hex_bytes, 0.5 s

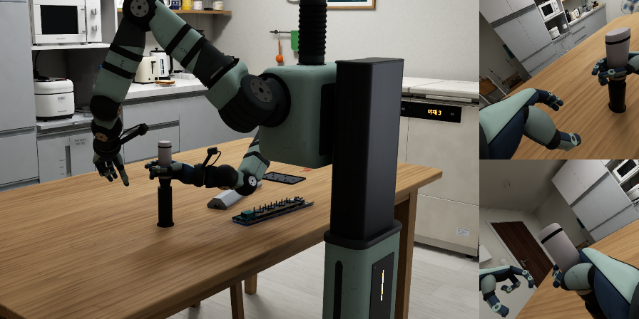R -229 402 1595, -74 -3 -67, -67 -13 74, 0, tips 14 47 99, 18 60 105, 4 35 101, -9 42 98. L -303 402 1503, 29 93 24, 64 0 -77, 55, tips 13 -6 104, 20 -73 105, 6 -73 105, -9 -34 55. Base. Camera 1326, 0 23 97, 100 -1 0

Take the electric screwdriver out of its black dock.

7C87FA801800800800FFF800800800800800800800800800800800800800800800800800800512800800800800800800800800800800800800800800800
